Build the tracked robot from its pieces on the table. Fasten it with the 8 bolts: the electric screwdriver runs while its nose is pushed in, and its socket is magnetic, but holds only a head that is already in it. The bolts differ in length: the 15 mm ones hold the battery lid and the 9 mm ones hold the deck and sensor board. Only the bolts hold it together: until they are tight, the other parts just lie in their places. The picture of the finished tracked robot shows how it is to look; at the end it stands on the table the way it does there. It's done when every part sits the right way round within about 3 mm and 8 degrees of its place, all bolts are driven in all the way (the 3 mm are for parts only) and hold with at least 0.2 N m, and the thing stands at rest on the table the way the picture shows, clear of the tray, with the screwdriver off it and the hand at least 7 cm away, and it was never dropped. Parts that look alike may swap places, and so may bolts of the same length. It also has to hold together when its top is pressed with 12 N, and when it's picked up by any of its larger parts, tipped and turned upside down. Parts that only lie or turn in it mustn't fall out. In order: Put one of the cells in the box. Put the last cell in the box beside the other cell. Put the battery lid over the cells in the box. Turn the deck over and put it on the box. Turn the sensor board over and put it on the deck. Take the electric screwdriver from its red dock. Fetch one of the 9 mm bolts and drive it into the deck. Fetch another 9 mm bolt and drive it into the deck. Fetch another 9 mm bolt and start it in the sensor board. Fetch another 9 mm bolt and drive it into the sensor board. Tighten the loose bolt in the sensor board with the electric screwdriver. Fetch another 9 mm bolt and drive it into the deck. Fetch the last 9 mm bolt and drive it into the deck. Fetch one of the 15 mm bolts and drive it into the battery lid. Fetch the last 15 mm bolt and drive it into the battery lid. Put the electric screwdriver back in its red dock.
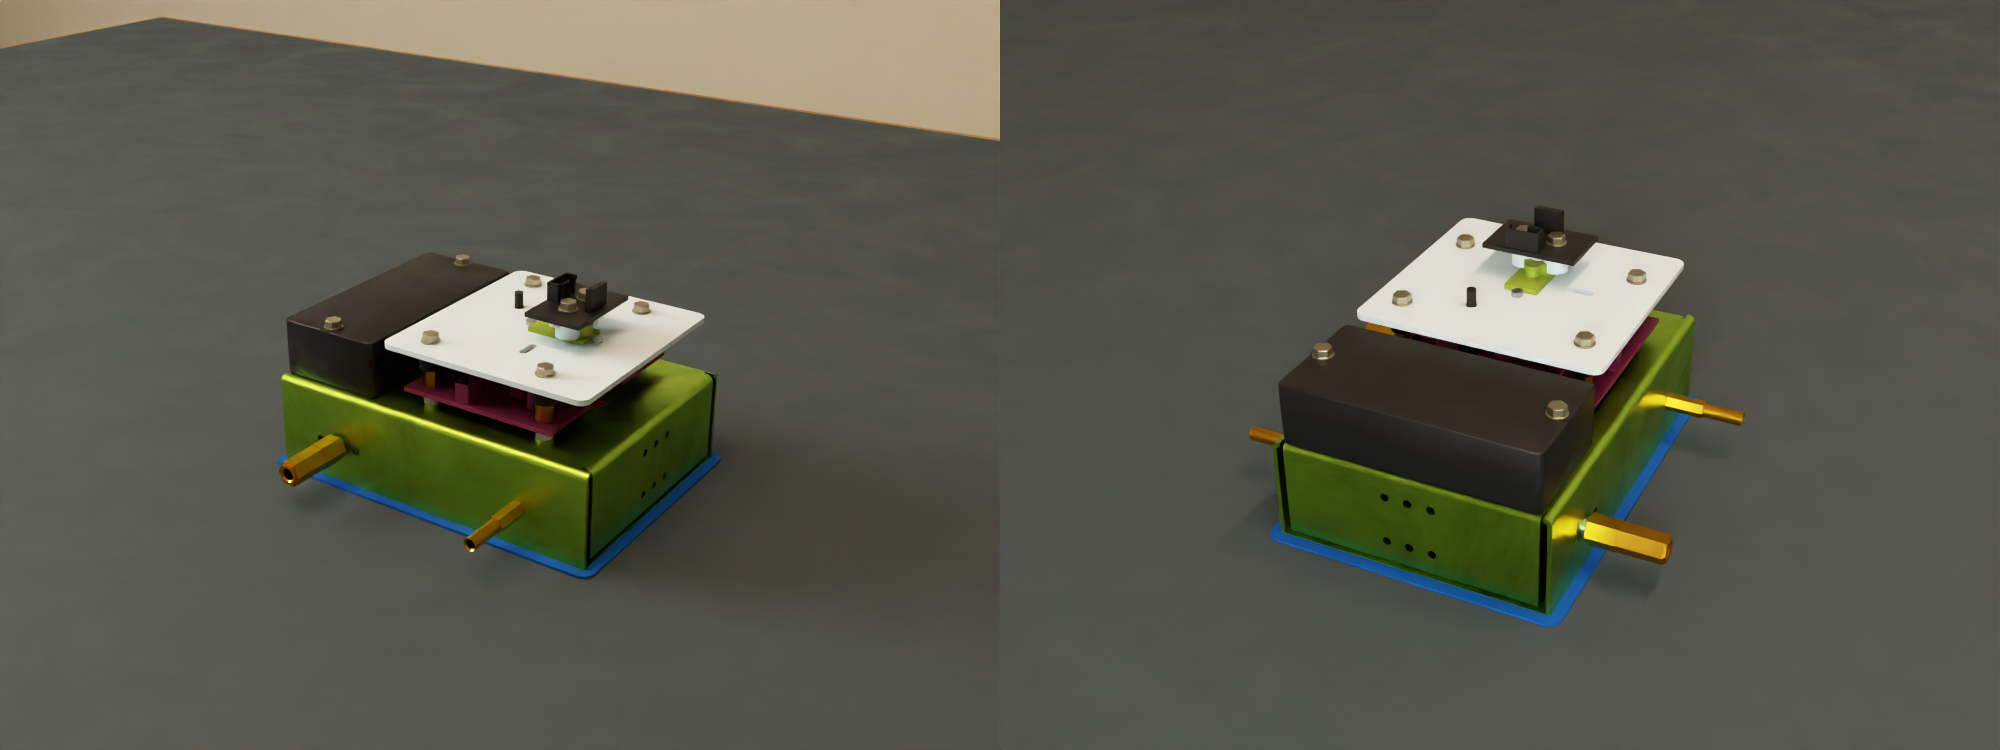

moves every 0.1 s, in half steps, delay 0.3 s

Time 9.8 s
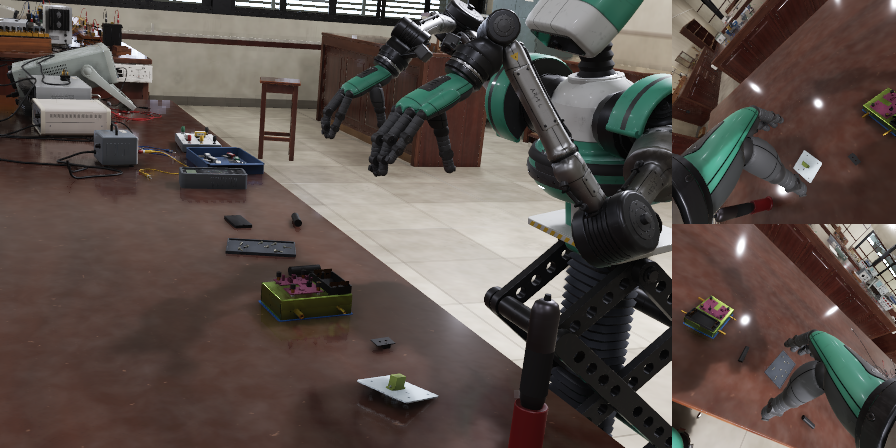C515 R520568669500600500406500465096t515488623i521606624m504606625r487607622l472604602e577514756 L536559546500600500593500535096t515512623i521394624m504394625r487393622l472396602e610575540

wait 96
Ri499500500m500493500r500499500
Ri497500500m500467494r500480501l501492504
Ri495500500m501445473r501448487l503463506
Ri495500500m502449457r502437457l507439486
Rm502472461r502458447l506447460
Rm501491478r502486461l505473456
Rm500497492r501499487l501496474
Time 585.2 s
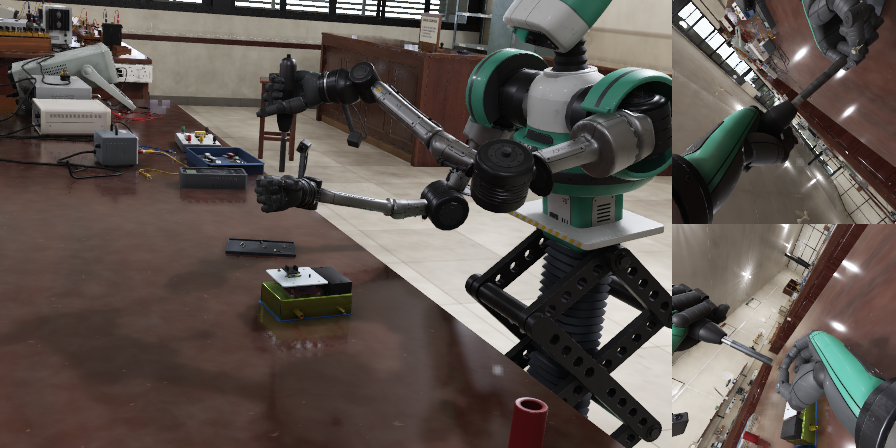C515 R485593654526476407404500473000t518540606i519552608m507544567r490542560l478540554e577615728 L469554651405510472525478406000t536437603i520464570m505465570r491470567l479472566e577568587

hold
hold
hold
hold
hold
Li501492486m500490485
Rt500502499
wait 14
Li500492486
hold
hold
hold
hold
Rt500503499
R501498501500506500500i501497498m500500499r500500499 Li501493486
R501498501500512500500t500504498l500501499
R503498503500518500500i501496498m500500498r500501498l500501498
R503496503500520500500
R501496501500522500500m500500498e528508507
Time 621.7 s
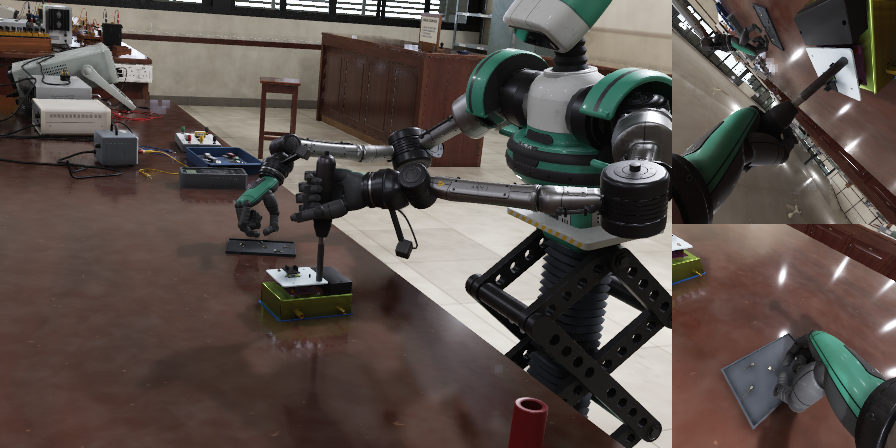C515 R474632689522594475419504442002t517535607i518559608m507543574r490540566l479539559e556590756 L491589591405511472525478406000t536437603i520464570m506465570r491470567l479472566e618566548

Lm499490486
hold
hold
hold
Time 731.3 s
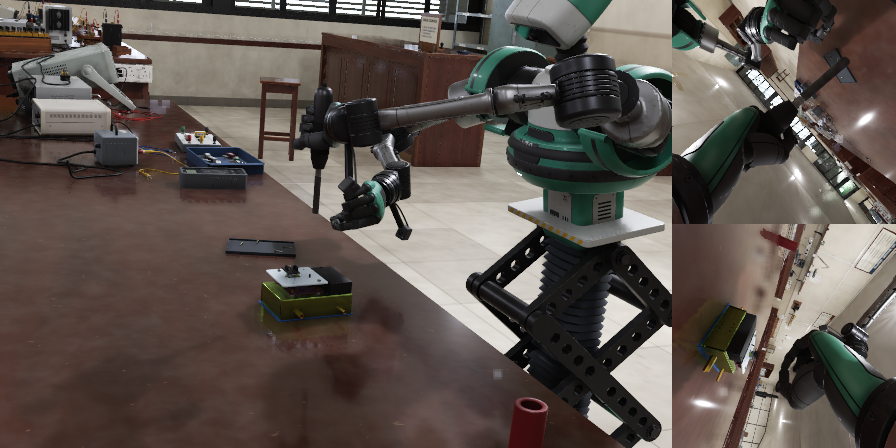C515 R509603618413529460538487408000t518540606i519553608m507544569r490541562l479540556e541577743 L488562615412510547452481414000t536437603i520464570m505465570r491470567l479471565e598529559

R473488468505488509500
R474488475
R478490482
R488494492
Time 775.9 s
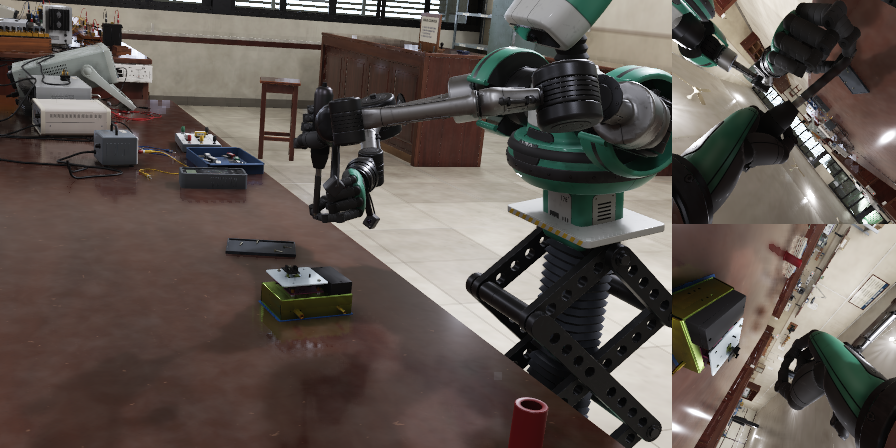C515 R501596607416523451550498413000t519540606i519553608m507545564r490542558l478541552e534568735 L490561618422510561438482424000t536437603i520464570m505465570r491470566l479471565e592532563

R500508503
R501510501i500496497
R503508500
R501506499
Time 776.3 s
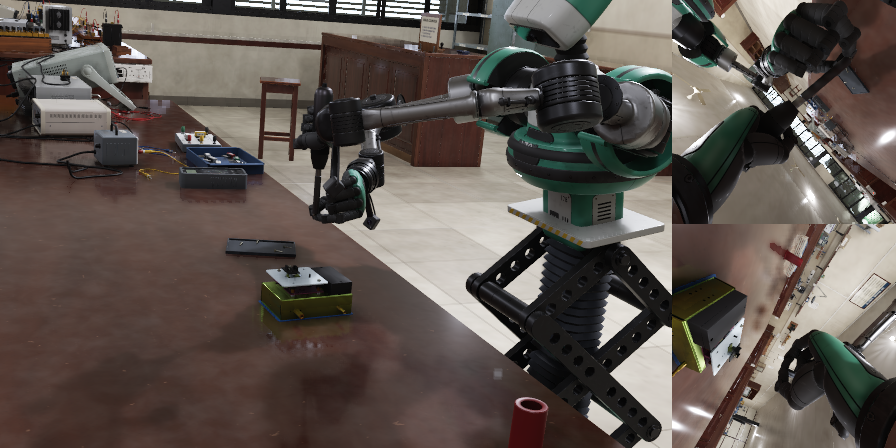C515 R501597608416523451550498414000t519540606i519553608m507545564r490542558l478541552e535569735 L490562618422510561438482424000t536437603i520464570m505465570r491470566l479471565e592532563

R500506500
Li501492486
hold
R501500501t499503498
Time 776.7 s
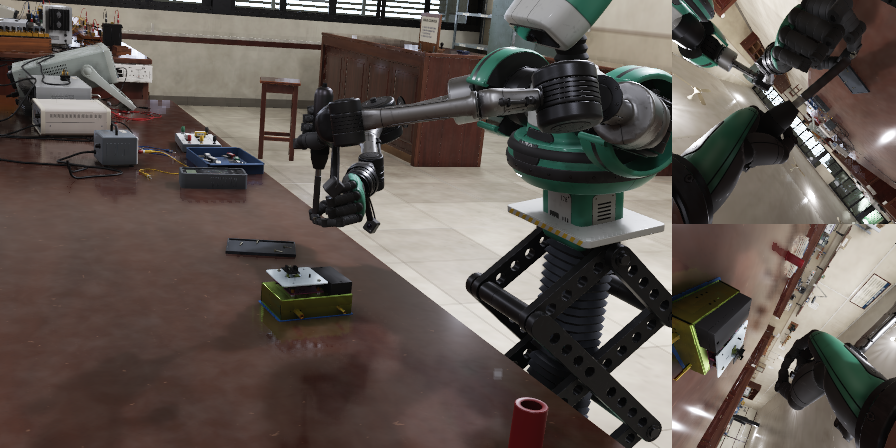C515 R501599608416523451550498414000t519540606i519553608m507545564r490542558l478541552e535570735 L490562618422510561438482424000t536437603i520464570m505465570r491470566l479471565e592532563

hold
hold
hold
hold
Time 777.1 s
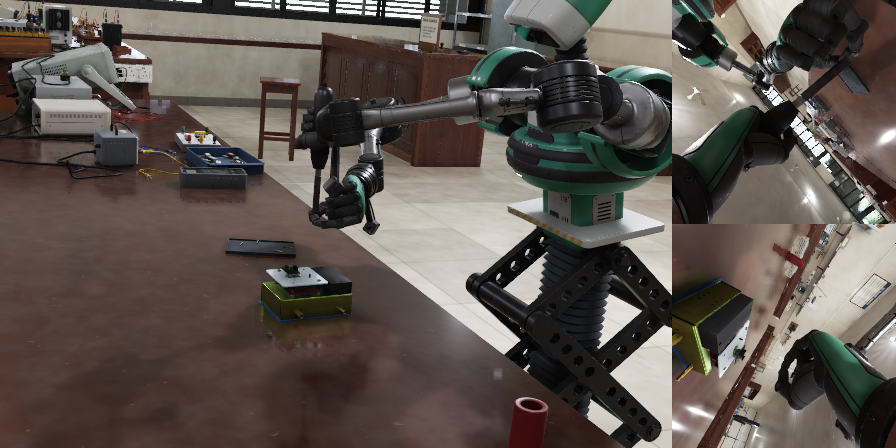C515 R501599608416523451550498414000t518540606i519553608m507545564r490542558l478541552e535570735 L490562618422510561438482424000t536437603i520464570m505465570r491470566l479471565e592532563

hold
hold
hold
Lr500490485
hold
hold
Lr499490485
hold
hold
hold
hold
hold
hold
hold
hold
hold
Lr498490485
hold
hold
hold
hold
Lr499490485
hold
hold
hold
Ll499488483
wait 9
R501498499500506500500 Li502493486
R501496499500514500500
R503492497500518500500 Ll498488484
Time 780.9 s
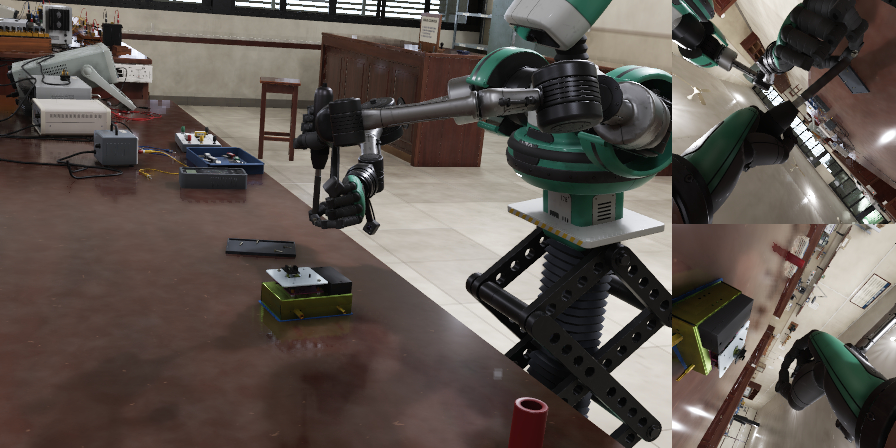C515 R501599608416523451550498414000t518540606i519553608m507545564r490542558l478541552e535570735 L490562618422510561438482424000t536437603i520464570m505465570r491470566l479471565e592532563

R503492497500518500500e499500482
R503496497500516500500 Lr499490485
R504496499500512500500
R503498500
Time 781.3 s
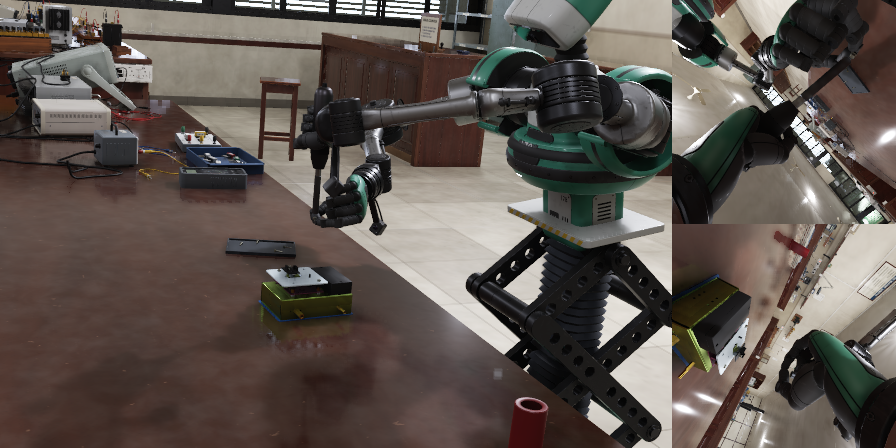C515 R501598608412524459542498409000t518540606i519553608m507545564r490542558l478541552e535571733 L490562618422510561438482424000t536437603i520464570m505465570r491470566l479471565e592532563

R500494500500504500500
R499492499500508500500 Li501493486
R501492499499514501500 Ll499488483
R503494500500514503500
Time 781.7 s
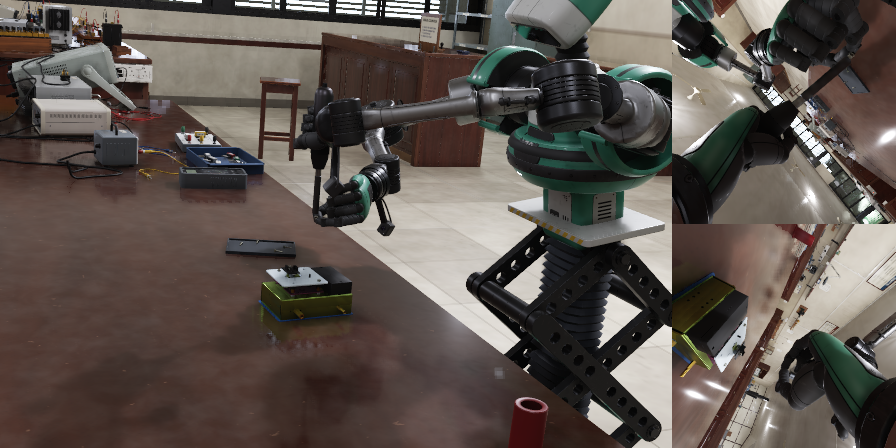C515 R501598608409524466535498406000t518540606i519553608m507545564r490542558l478541552e535571730 L490562618422510561438482424000t536437603i520464570m505465570r491470567l479471565e592532563

R503496500501510501500
R501494501500502500500 Ll498488483
R501496501500494500500
R501496501500488500500
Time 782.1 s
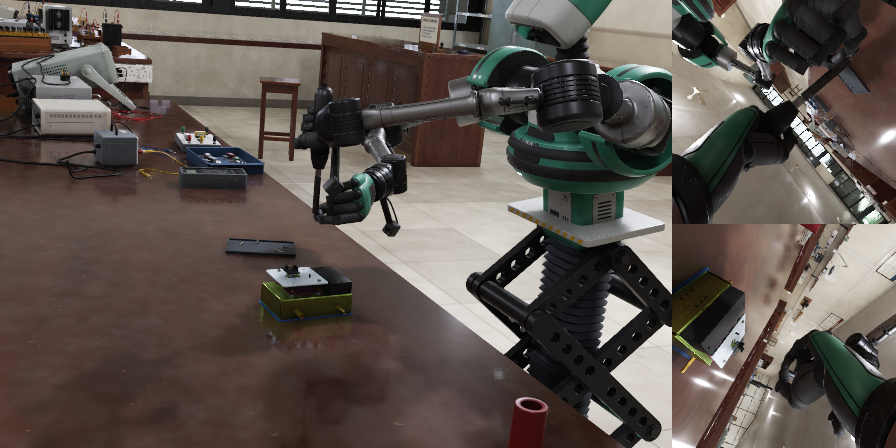C515 R501597608406523474527498404000t518540606i519553608m507545564r490542558l478541552e535573728 L490562618422510561438482424000t536437603i520464570m505465570r491470566l479471565e592532563

R501496501500484500500
R500496503500480500500
R500496503500480500500
R500498503500484500500
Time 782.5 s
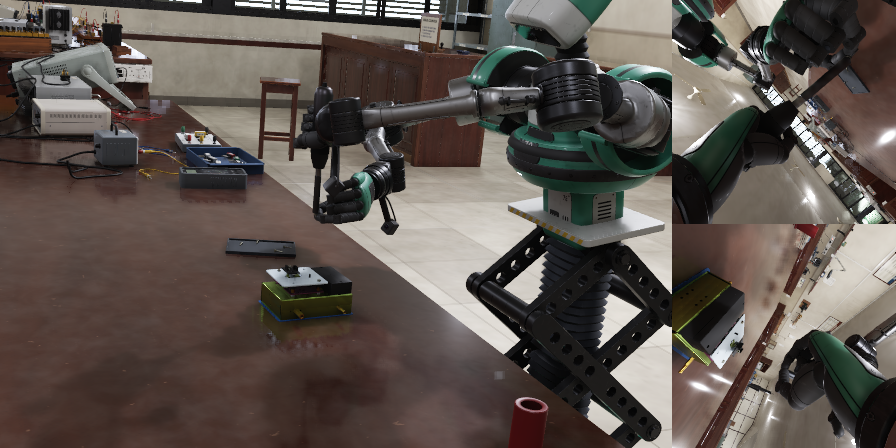C515 R501596608408523469532498405000t518540606i519553608m507545564r490542558l478541552e535572728 L490561618422510561438482424000t536437603i520464570m505465570r491470566l479471565e592532563

R500498503500488500500
R501498501500496500500
R503498500500508500500
R503498497500516500500e496502484
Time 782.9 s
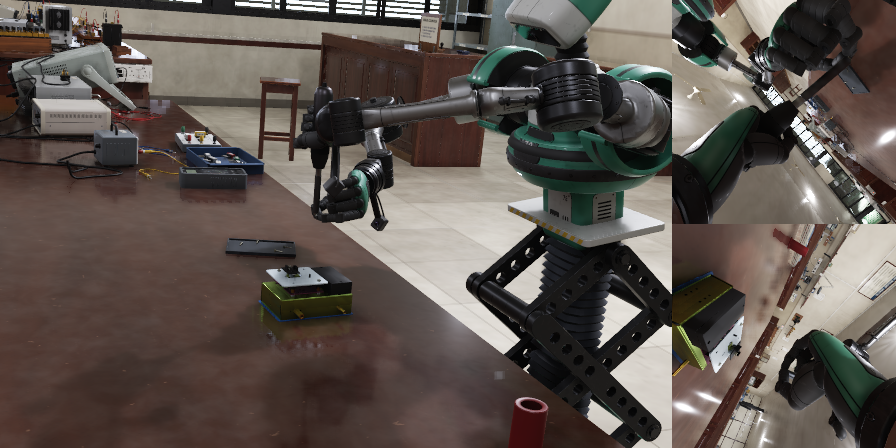C515 R501596607413523456544498410000t518540606i519553608m507545564r490542558l478541552e535569733 L490561618422510561438482424000t536437603i520464570m505465570r491470566l479471565e592532563

R503496497500518500500
R501496499500514500500
R501498501500510500500
R501500501500502500500 Ll498488482
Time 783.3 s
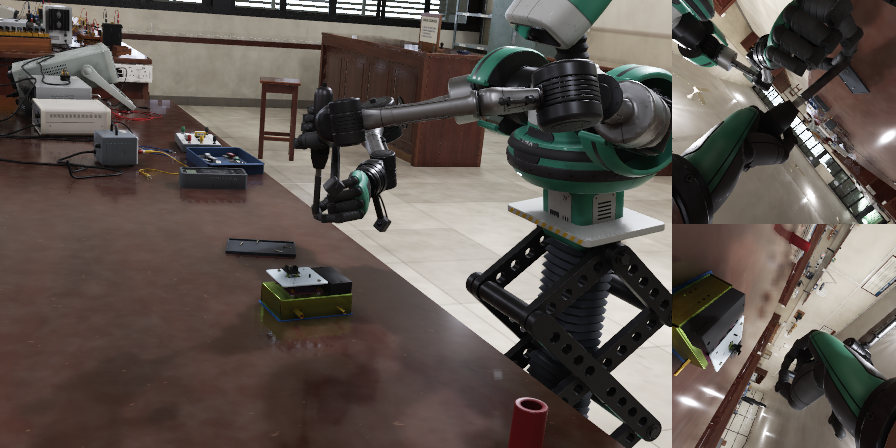C515 R501596607410523464536498407000t518540606i519553608m507545564r490542558l478541552e534570730 L490562618422510561438482424000t536437603i520464570m505465570r491470566l479471565e592532563

R501502501500496500500
R501506501
R501508501500498500500
R500508500
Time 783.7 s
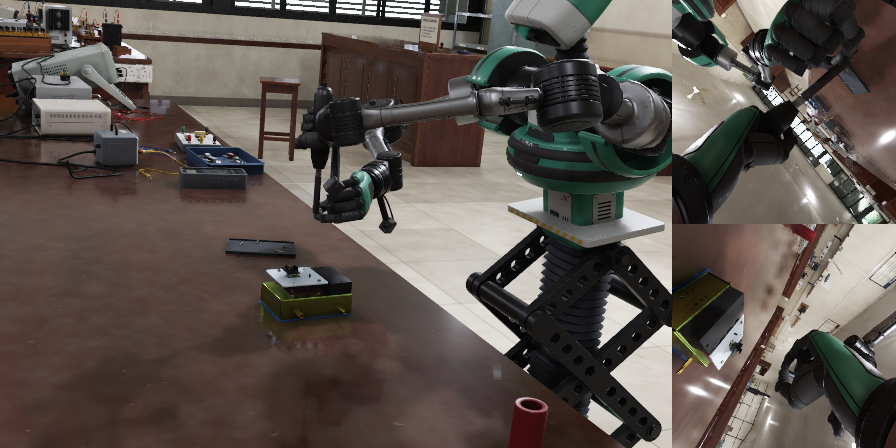C515 R501596608409523467534498406000t518540606i519553608m507545564r490542558l478541552e534570730 L490562618422510561438482424000t536437603i520464570m505465570r491470566l479471565e592532563

R500508500 Ll499488482
R503508500
R503506500
hold
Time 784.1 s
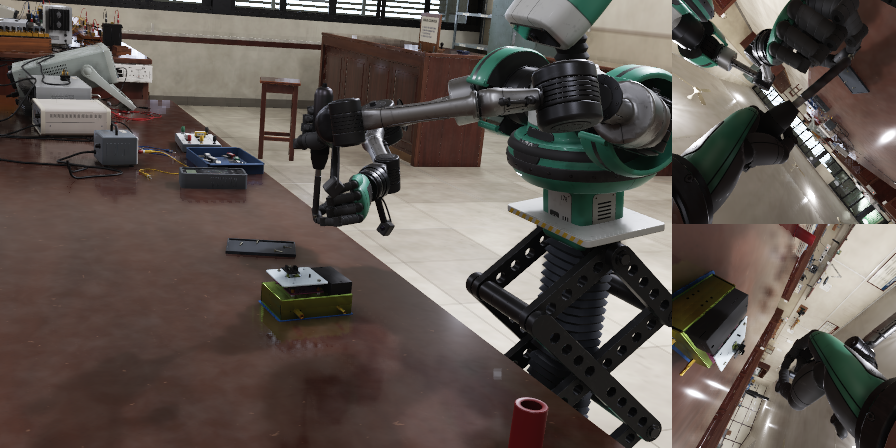C515 R501598608409523466535498406000t518540606i519553608m507545564r490542558l478541552e535571730 L490562617422510561438482424000t536437603i520464570m505465570r491470566l479471565e592532563

R500500500
R500500500
hold
hold
hold
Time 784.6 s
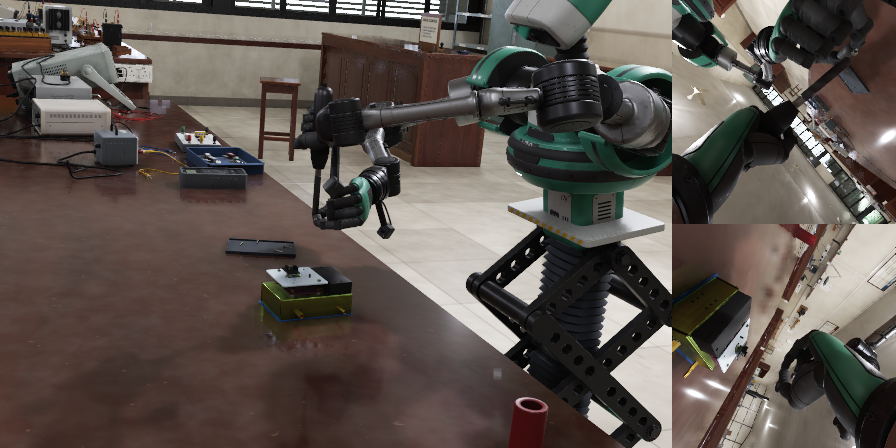C515 R501599607409524466535498406000t518540606i519553608m507545564r490542558l478541552e535572730 L490562618422510561438482424000t536437603i520464570m505465570r491470566l479471565e592532563

hold
hold
hold
hold
hold
Ll498488483
hold
hold
hold
hold
hold
hold
hold
Lm500490487
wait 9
Ll499488482
hold
hold
hold
hold
Lm500490486
hold
hold
hold
Li501492486
hold
hold
R501498501500498500500
R501496501500494500500 Ll498488483
R500494503500492500500
R500492503500494500500
R500492503500496500500
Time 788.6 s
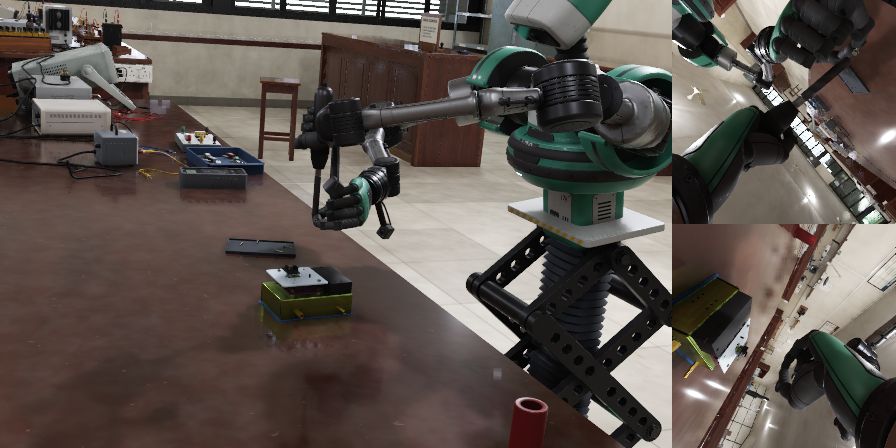C515 R501599607409524465535498406000t518540606i519553608m507545564r490542558l478541552e535572730 L490562618422510561438482424000t536437603i520464570m505465570r491470566l479471565e592532563

R501494501
R500494500500504500500
R501494499500512500500
R501494499500514500500
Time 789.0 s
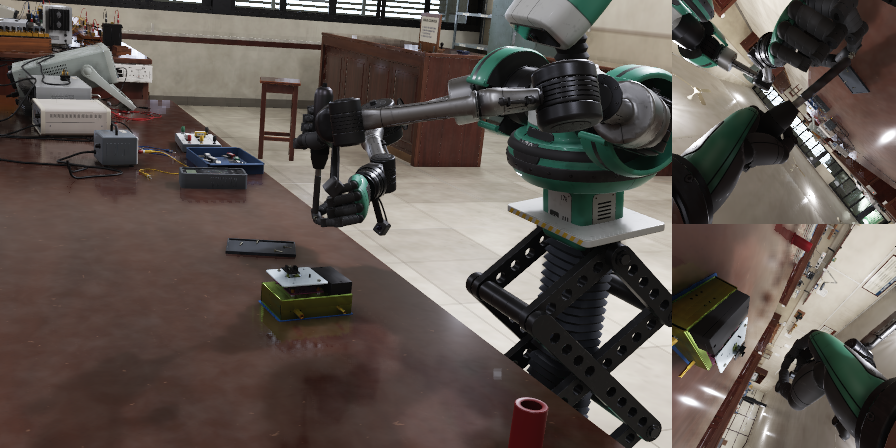C515 R501598608411524461540498408000t518540606i519553608m507545564r490542558l478541552e535570732 L490562618422510561438482424000t536437603i520464570m505465570r491470566l479471565e592532563

R501496499500512500500
R503494500
R501494501500498500500
R500496503499492501500
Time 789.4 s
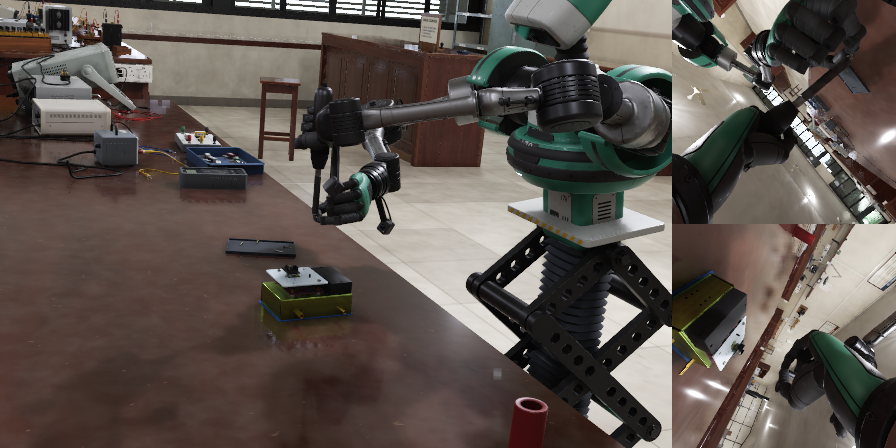C515 R501597608409524467534498406000t518540606i519553608m507545564r490542558l478541552e535571730 L490562618422510561438482424000t536437603i520464570m505465570r491470566l479471565e592532563

R500498503499486501500
R501498501500482500500
R500498503500480500500 Lm499490486
R500496503500482500500
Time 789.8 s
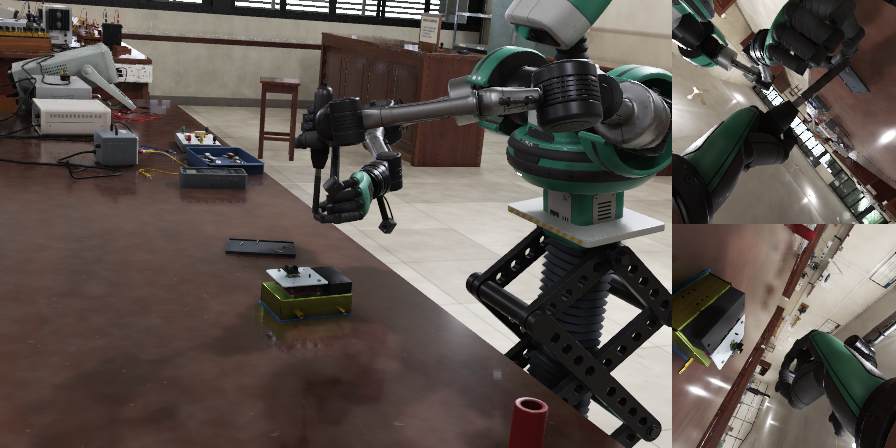C515 R501597608409523465535498406000t518540606i519553608m507545564r490542558l478541552e535571731 L490561618422510561438482424000t536437603i520464570m505465570r491470566l479471565e592532563

R500496503500484500500 Ll499488482
Lm500490486
R500498500500502500500t499504499
R501496499500512500500
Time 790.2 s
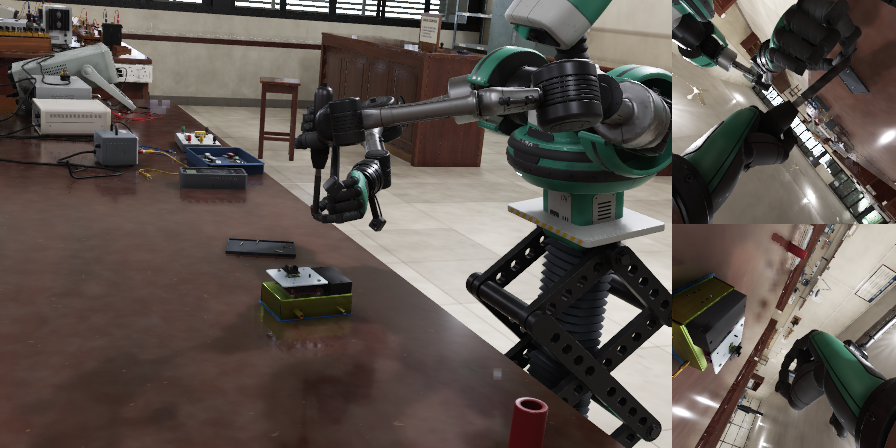C515 R501596608414523455546498411000t518540606i519553608m507545564r490542558l478541552e535569734 L490561618422510561438482424000t536437603i520464570m505465570r491470566l479471565e592532563

R503496497500518500500
R503496497500516500500i501496497e498502483
R501496499500514500500
R500498500t499504497
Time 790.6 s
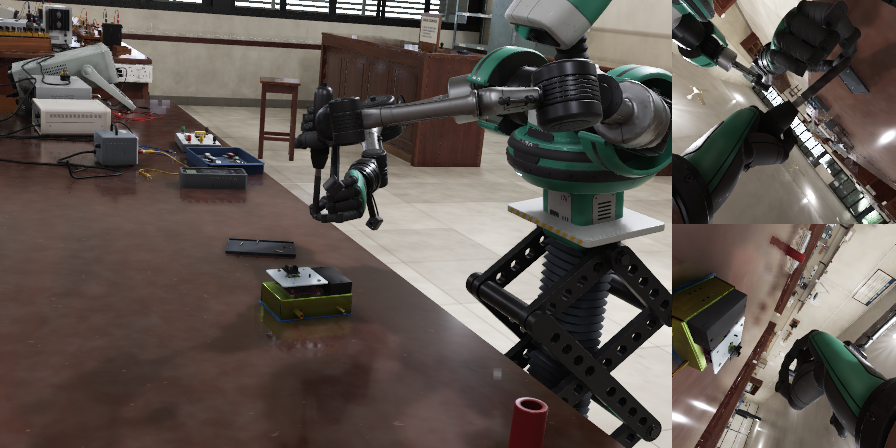C515 R501596608414523455546498411000t518540606i519553608m507545564r490542558l478541552e535569734 L490561618422510561438482424000t536437603i520464570m505465570r491470566l479471565e592532563

R501502501500498500500
R500506503500494500500t500504497i500497499
R500508503
R501510501t501503498
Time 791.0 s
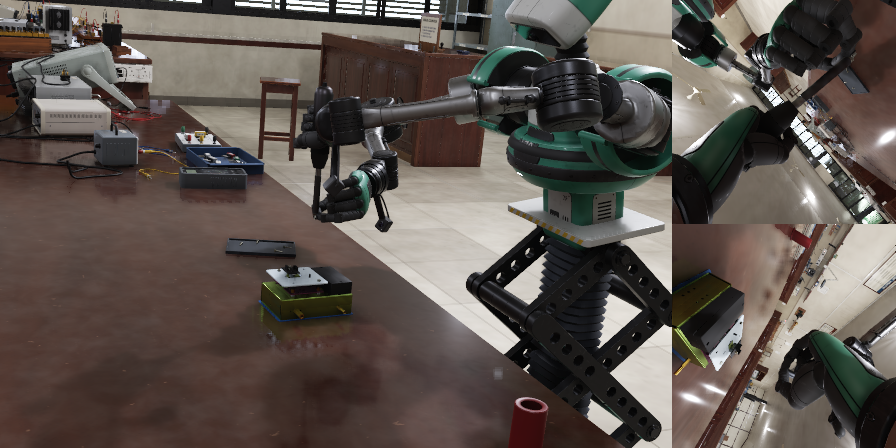C515 R501596608410523463537498407000t518541606i519552607m507545564r490542558l478541552e535570731 L490562617422510561438481424000t536437603i520464570m505465570r491470566l479471565e592532563

R503510500
R501508499
R500506500 Lm501490486l498488483
hold
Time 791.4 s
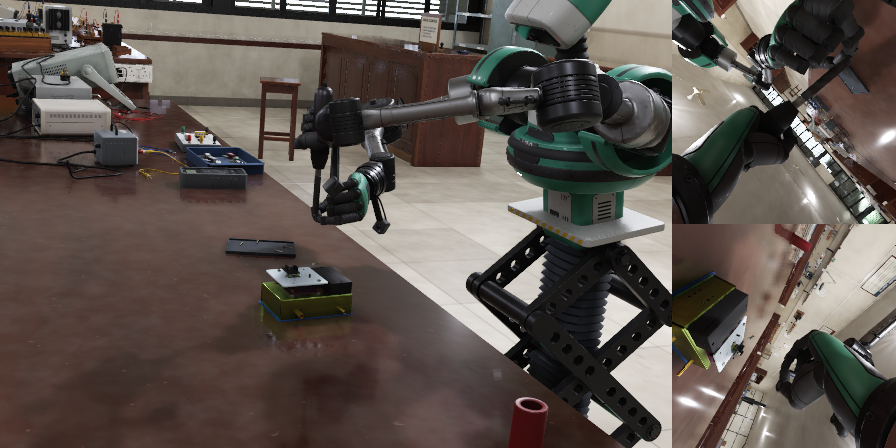C515 R501598608411523461540498408000t517541606i519552607m507545564r490542558l478541552e535571732 L490562618422510561438482424000t536437603i520464570m505465570r491470566l479471565e592532563

Ll499488483
hold
Li502493486
hold
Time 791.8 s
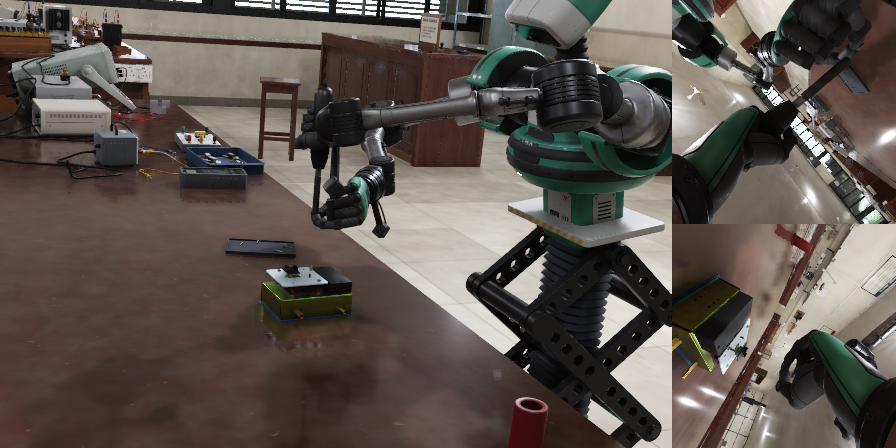C515 R501599608411523461540498408000t518541606i519551607m507545564r490542558l478541552e535572732 L490562618422510561438482424000t536437603i520464570m506465570r491470566l479471565e592532563

Lm500490485l498488483
hold
hold
hold
hold
Lm499490486
Li501493486
hold
hold
hold
hold
hold
Lm500490486
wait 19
Lm501490486l499488482
hold
hold
Lm500490486
Li501492486
hold
hold
hold
hold
hold
Ll498488483
hold
Lm499490486
hold
hold
hold
hold
Lm500490486
hold
hold
Ll499488483
hold
hold
hold
hold
hold
hold
hold
hold
hold
hold
hold
Ll498488483
hold
hold
hold
Lm501490486
hold
hold
hold
hold
Lm500490487
Ll499488483
hold
hold
hold
hold
Lm499490486
hold
Ll498488483
hold
hold
Rt501505497i501496498
R514498506t502510494i502491495m500500501 L501484501m500490486
R529498511t502516489i503486490 L500470500
R536496516502500496500t503518488i504485489m500500499 L496464490499498499500
R533496515505502487500i504484489r500501499l500501499 L487468477499494499500
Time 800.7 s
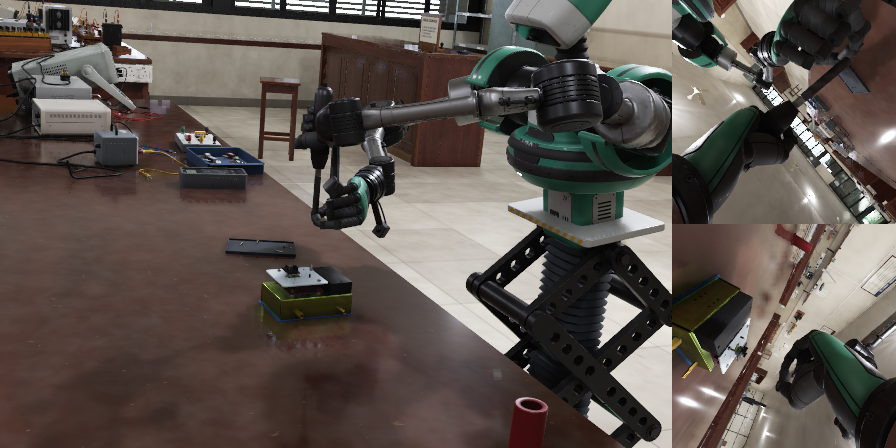C515 R501599608411523461540498408000t518541606i519551607m507545564r490542558l478541552e535572732 L490562618422510561438482424000t536437603i520464570m505465570r491470566l479471565e592532563

R517500509508506479500 L476482454499486499500
R499506501510508472500 L469498434500480500500
R490508495511508468500t502513491i502489492m500500502r500499501l501499501e482456481 L472510417500476500500i502493486
R487506495511508465500t501502496i501500497m500499505l501497503 L481512412500472500500
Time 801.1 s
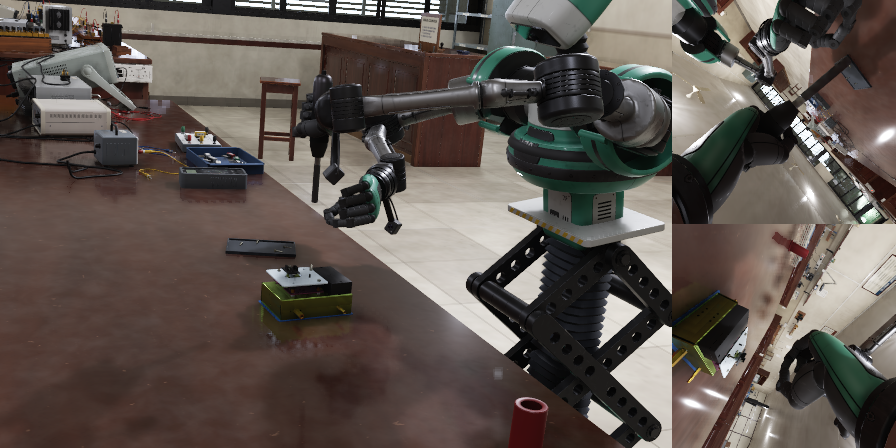C515 R507599611412527462539498408000t518542606i519551607m507545564r490542557l478541552e536571734 L488556615421510560439482423000t536437603i520464570m505465570r491470566l479471565e593530564

R487506495511508465500t500492501i499509500m500499509r500499505l501498507 L495510412499468499500
R490506495511506468500t500490502i499511501m500500506r500499504 L512514416499466499500e551494461
R490506495511506468500m500500506l500500504 L524514415499464499500l499488483
R487506495511508465500t500496500i499504501r500500502l500500502 L533514415500464500500
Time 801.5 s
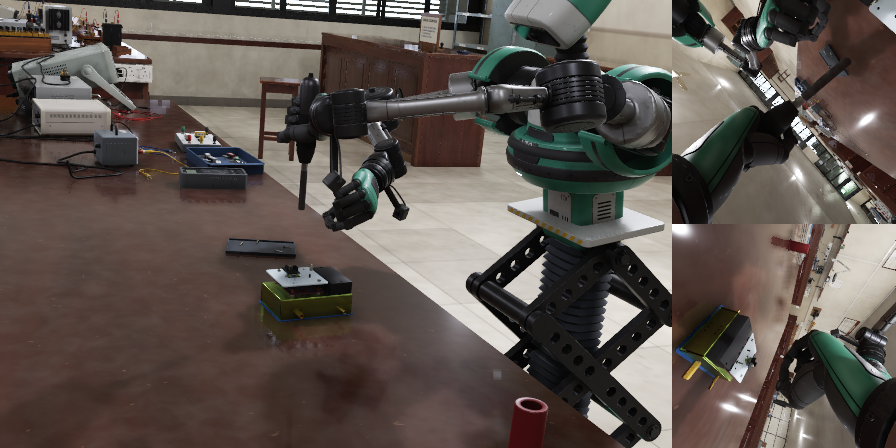C515 R506601611418549470533496406000t518542606i520551607m507544565r490542558l478540553e532563731 L482557598412509546453482414000t536437603i520464570m505465570r491470566l479471565e594532561

R486508497511508465500r500500502 L536514415499464499500
R487506495511508465500 L539510415499464499500i501493486e572498466
R487508495513508467500r500500502 L545510422499466499500
R487508495511508468500 L555510427501466499500
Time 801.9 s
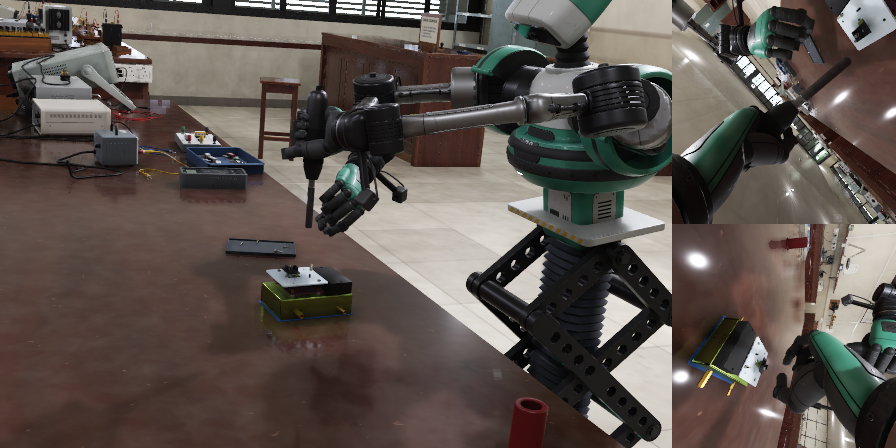C515 R504604610432570478527497404006t518532607i519562608m507544574r490541562l479539558e530555726 L486560579403510522477482404000t536437603i520464570m505465570r491470566l479471565e607532552

R490518498508506471500r500500502 L566510436501468499500m501490486
R492524497507506478500r500499501 L573506446500470497500
R497532500505504487500 L575506460500474497500e595524488
R500530503r500499501e497512494 L575506472499478499500m500490486l498488483
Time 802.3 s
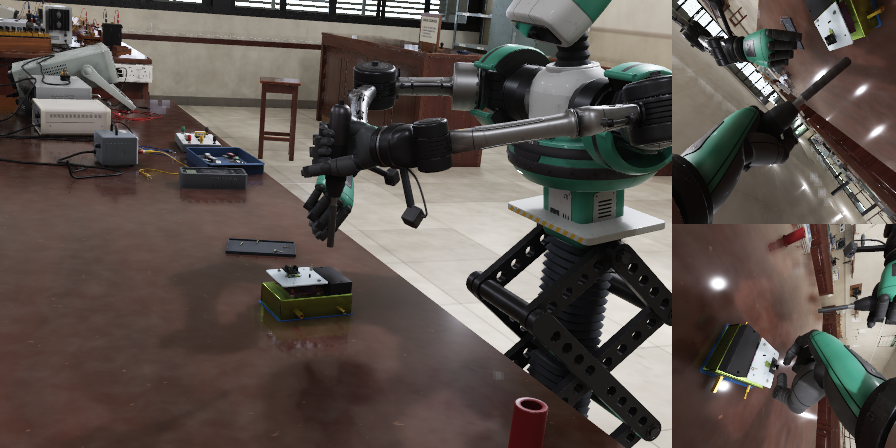C515 R502607609450586489521499402006t518532606i518562608m507544574r490541564l479539559e530549720 L495563561401510496502482402000t536437603i520464570m505465570r491470566l479471565e624533545

R501522501 L559506481500486500500
L539496489500490500500
L520500492
hold
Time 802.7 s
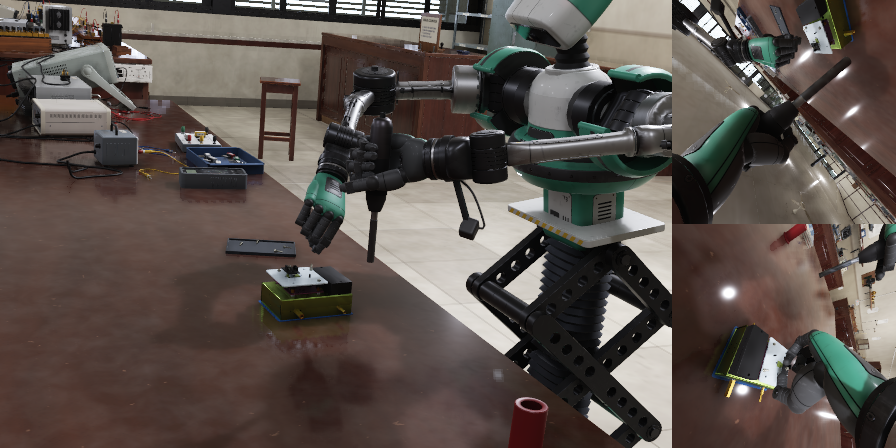C515 R501614609459591493518501402006t518532606i518562608m507544574r490540566l479539559e529551717 L513566550404510475523482404000t536437603i520464570m506465570r491470566l479471565e647539542

L499500501
hold
R501498501 L501498501501500499500
L501498501
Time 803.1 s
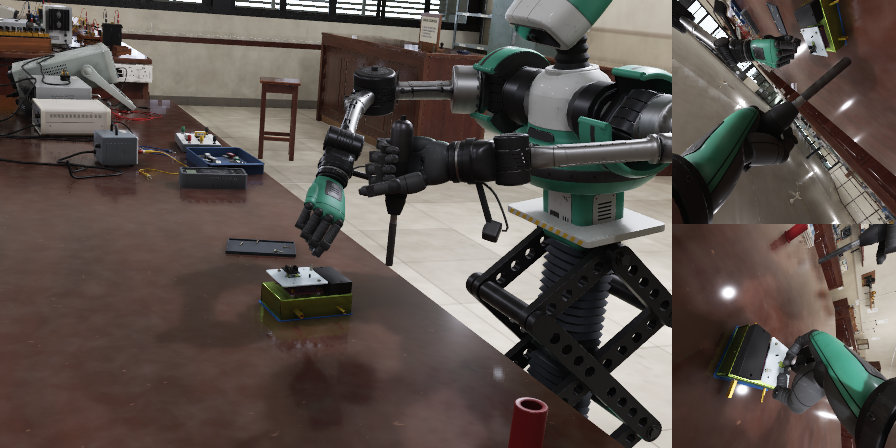C515 R501614609459591493518500402006t518532606i518562608m507544574r490540566l479539559e529551716 L516566549404510472526482405000t536437603i520464570m506465570r491470566l479471565e650540543

hold
Lm499490486
hold
hold
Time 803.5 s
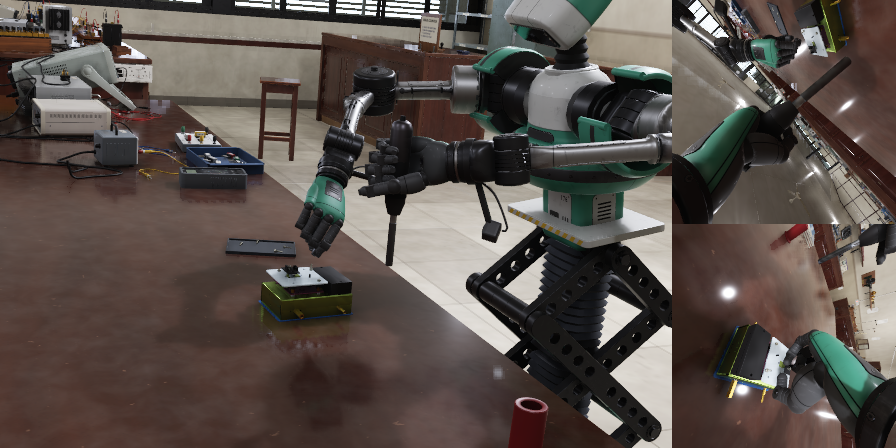C515 R501614609459591493518500402006t518532606i518562608m507544574r490540566l479539559e529551717 L516566549404510472526482405000t536437603i520464570m506465570r491470566l479471565e650540543

hold
hold
Lm500490486
hold
Ll499488483
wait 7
Ll498488483
hold
hold
hold
Li501492486
hold
hold
hold
hold
Lm501490486
hold
hold
hold
hold
Lm500490486
R501500501
R501504501 Ll499488483
R501508501
R501510501
R501510501
R501508501 Lm499490485
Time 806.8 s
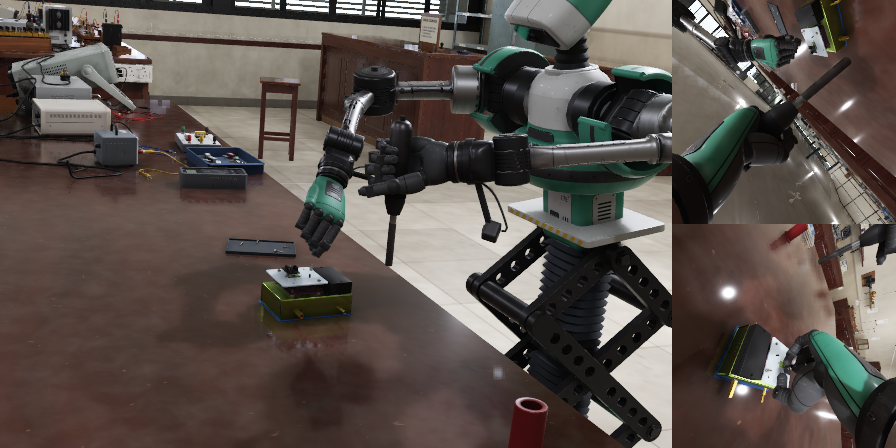C515 R501615609459591493518500402006t518532606i518562608m507544574r490540566l479539559e529552717 L516566549404510472526482405000t536437603i520464570m506465570r491470566l479471565e650540543

R501508501
R501510501 Ll498488483
R501510501
R501510501 Ll499488483
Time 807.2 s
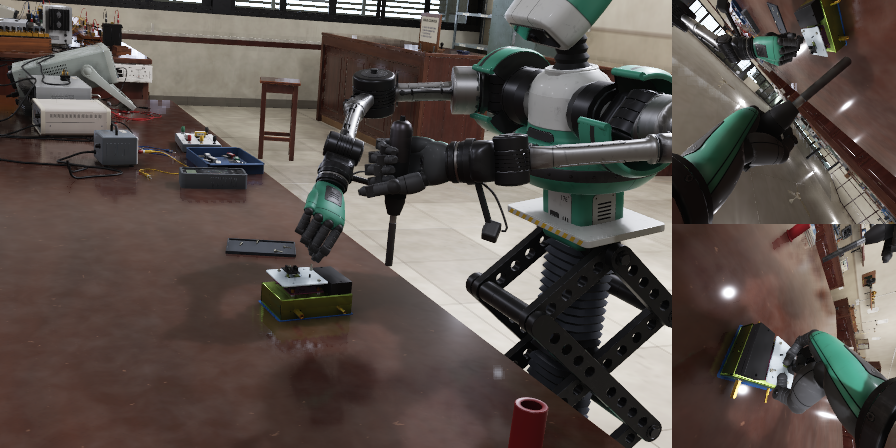C515 R501617609459591493518500402006t518532606i518562608m507544574r490540566l479539559e530553717 L516566549404510472526482405000t536437603i520464570m505465570r491470566l479471565e650540543

R501510501 Lm500490486
R501510501 Ll498488483
R501508501 Ll499488483
Ll498488483
